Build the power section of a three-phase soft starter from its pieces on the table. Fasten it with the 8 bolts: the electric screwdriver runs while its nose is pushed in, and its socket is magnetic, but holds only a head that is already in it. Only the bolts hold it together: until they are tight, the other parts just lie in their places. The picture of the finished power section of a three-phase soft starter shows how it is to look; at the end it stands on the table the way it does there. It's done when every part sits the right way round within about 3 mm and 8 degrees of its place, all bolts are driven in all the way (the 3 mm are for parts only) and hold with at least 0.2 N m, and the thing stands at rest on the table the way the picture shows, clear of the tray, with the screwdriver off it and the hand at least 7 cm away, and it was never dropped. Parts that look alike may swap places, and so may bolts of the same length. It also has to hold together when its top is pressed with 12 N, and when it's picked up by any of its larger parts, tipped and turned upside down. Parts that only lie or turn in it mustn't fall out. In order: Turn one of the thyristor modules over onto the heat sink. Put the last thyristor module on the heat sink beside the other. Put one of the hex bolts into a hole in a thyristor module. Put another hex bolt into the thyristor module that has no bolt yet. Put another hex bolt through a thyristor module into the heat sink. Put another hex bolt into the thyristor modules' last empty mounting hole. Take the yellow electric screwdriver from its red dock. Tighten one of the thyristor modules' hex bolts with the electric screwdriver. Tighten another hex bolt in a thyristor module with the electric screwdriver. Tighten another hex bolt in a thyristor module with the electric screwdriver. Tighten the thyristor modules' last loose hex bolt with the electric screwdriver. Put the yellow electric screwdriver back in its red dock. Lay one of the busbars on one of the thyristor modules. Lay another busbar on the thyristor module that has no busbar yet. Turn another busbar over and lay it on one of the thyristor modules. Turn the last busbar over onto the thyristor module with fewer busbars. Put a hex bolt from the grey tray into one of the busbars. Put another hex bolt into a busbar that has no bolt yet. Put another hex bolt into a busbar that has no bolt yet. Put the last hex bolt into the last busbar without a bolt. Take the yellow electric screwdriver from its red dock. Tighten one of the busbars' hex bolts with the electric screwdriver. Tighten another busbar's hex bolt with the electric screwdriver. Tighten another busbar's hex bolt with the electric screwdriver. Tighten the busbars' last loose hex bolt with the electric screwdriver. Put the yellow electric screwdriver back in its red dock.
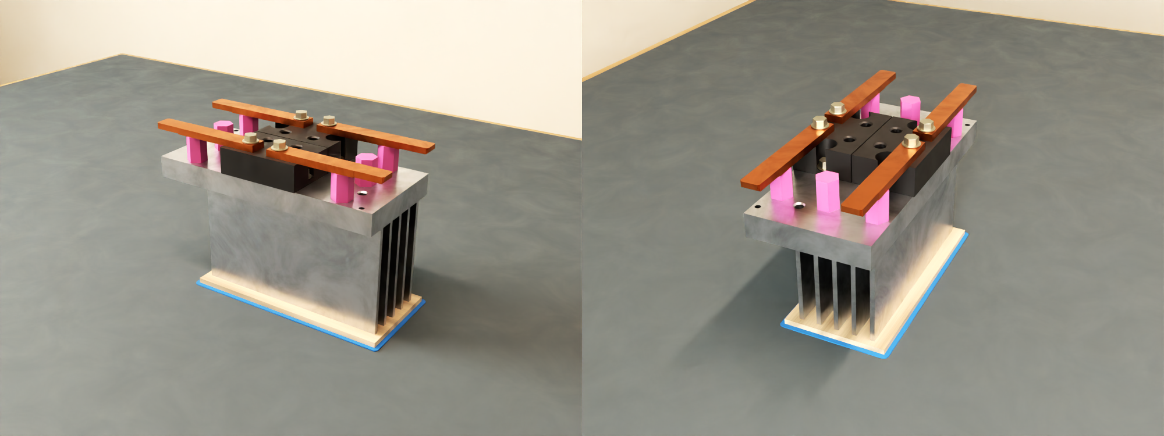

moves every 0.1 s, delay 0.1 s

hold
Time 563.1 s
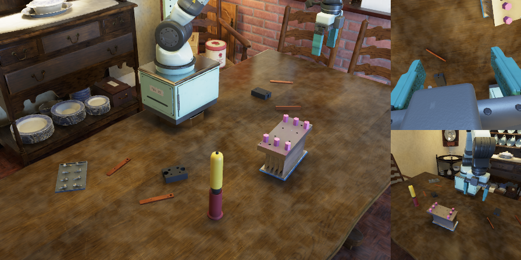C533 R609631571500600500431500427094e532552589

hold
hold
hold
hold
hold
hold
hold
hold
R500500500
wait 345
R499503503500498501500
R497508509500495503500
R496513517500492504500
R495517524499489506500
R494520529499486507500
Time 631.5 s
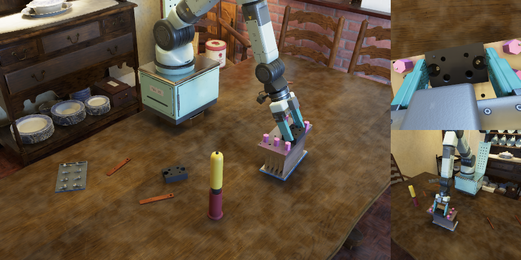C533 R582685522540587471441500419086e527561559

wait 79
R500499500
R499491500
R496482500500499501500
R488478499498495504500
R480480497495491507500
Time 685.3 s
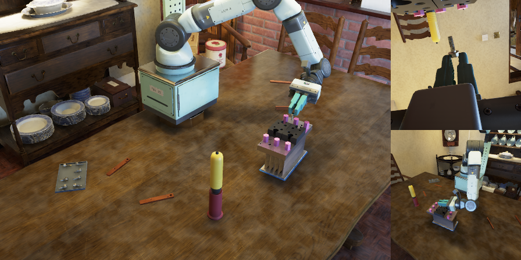C533 R579664524450525417586502449010e558584583

R514521508
R503519502
R500510499
R500503500
hold
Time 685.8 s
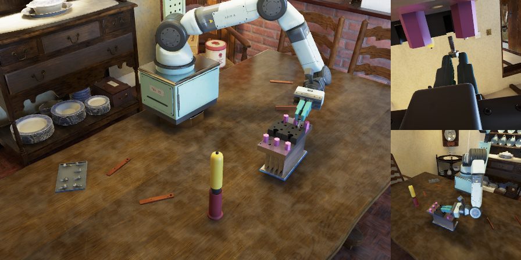C533 R584672527454521414588500452010e564594587

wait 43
R500501500
R500502500
R500504500
R500505500
R500505500
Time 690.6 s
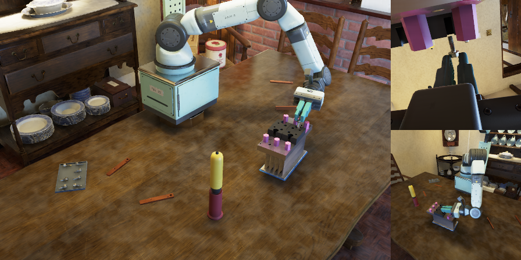C533 R584673527453522414588500452010e564595587

R499505500
R499505500
R500505500
R500506500
R500506500
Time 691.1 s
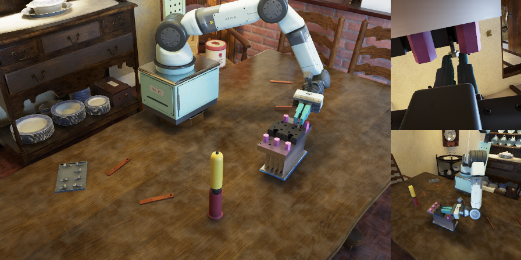C533 R584676527453522414588500452010e564597587

R500505500
R500504500500500499500
R500504500
R500503500
R500503500
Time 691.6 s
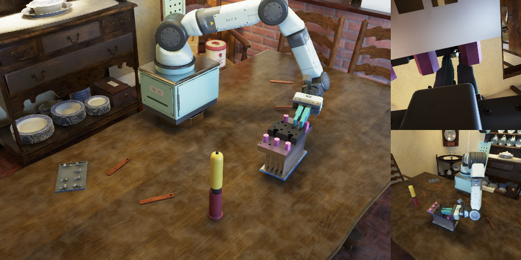C533 R584678527454522414588499452010e565598587

R500500500
hold
hold
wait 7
R501501499
R502501499
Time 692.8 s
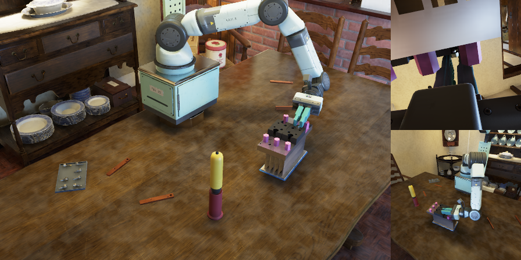C533 R584678527454522414588499452010e565598587

R502501501
R500501502
R499501502
R499500501
R499500500
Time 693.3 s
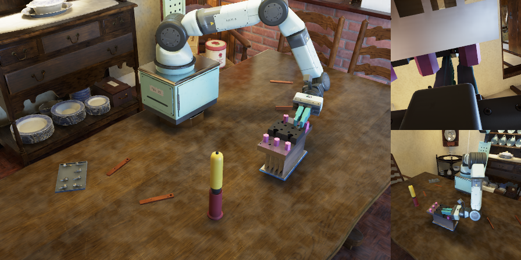C533 R584678527454522414588499452010e565599587

R498500499
hold
R499499498
hold
R500499498
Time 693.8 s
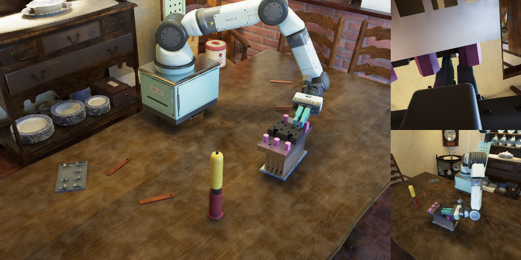C533 R584678527454522414588499453010e565598587

R501500499
R500500500
hold
R499500501
hold
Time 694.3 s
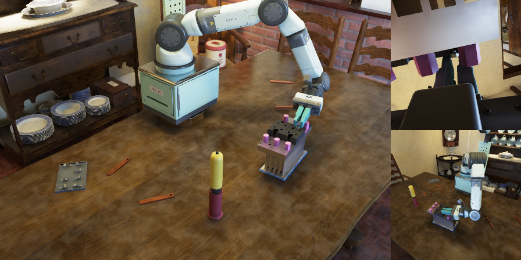C533 R584678527454522414588499452010e565599587

hold
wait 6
R500502500
hold
hold
hold
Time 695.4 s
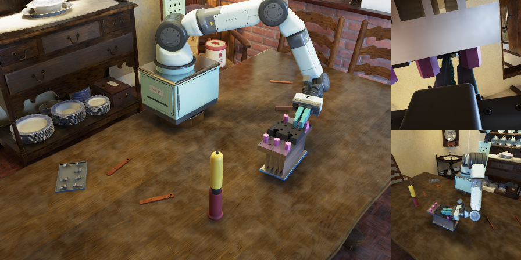C533 R584679527454522414588499452010e565599587

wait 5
R499500500500500500514
R499500500500500500507
hold
hold
hold
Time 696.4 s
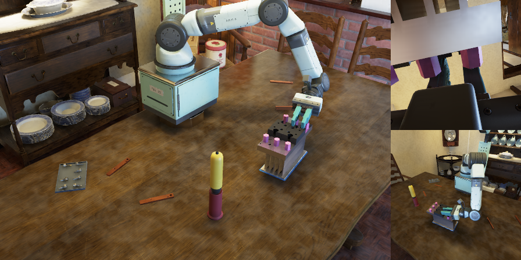C533 R584679527454522414588499452017e565599587

hold
hold
hold
hold
hold
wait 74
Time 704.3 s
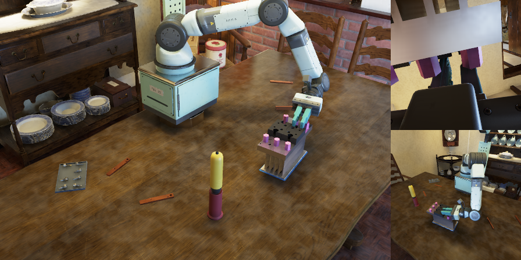C533 R584679527454522414588499452017e565599587

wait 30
R500499500
R501491502
R499483502501501500500
R486479496504503501500
R470480487506506501500
R459485480508508501500
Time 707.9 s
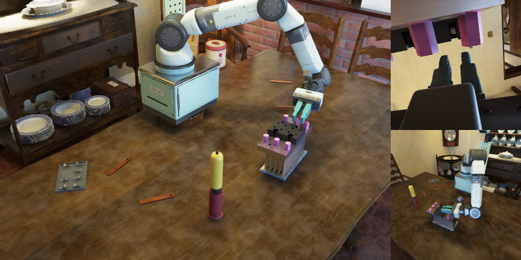C533 R582673527452524416587501451017e563593586

R454491477510510501505
R451495476511510500500
R452497476510510499500
R452498476510510499500
R453499477511510499500
